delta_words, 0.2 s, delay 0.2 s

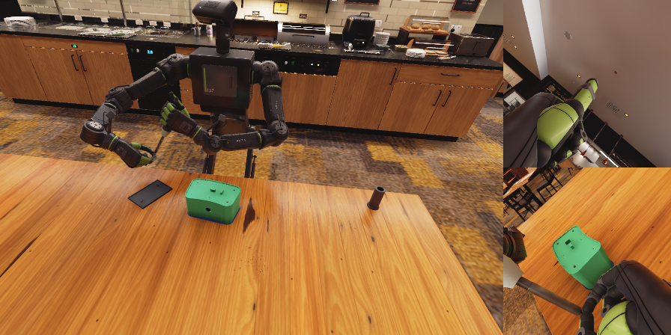R -341 575 837, 69 46 56, 51 24 -83, 0, tips 17 39 106, 19 51 108, 7 45 63, -10 43 56, -22 42 51. L -287 390 908, -64 -32 70, 48 54 69, 0, tips 65 -95 80, 22 -39 75, 5 -36 73, -11 -34 72, -29 -46 78. Base. Camera 748, 3 59 80, 100 -5 0

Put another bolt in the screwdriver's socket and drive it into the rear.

R right 2 up 2 away 1 tipaway 1 ccw 1 tipright 8t501509496i502490493m500499500r500500500l500500500 L right 0 tipaway 0t499499500i500499496m500498495r500499496l500500499 B500500500
